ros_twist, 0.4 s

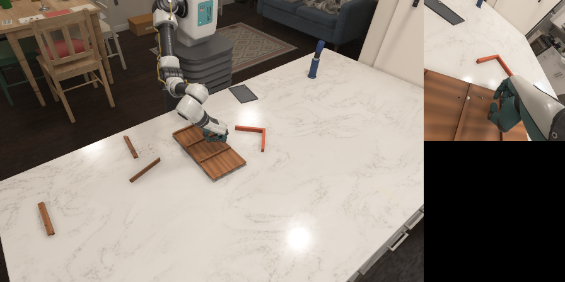R 570 -306 44, 0 0 -100, 35 94 0, 1, tips 18 35 107, 18 59 108, 7 44 74, -10 41 66, -21 39 59. Base. Camera 1262 -835 832, -60 44 -67, 60 80 -1

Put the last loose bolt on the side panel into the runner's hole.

twist: {linear: {x: -0.008, y: 0.006, z: -0.008}, angular: {x: 0.01, y: -0.02, z: 0.00}}
gripper: {position: 0.001}
thumb: {thumb_x: 0.000, thumb_y: 0.000, thumb_z: 0.000}
index: {index_x: 0.000, index_y: 0.000, index_z: 0.000}
middle: {middle_x: 0.000, middle_y: 0.000, middle_z: 0.000}
ring: {ring_x: 0.000, ring_y: 0.000, ring_z: 0.000}
little: {little_x: 0.000, little_y: 0.000, little_z: 0.000}
cmd_vel: {linear: {x: 0.000, y: 0.000}, angular: {z: 0.000}}
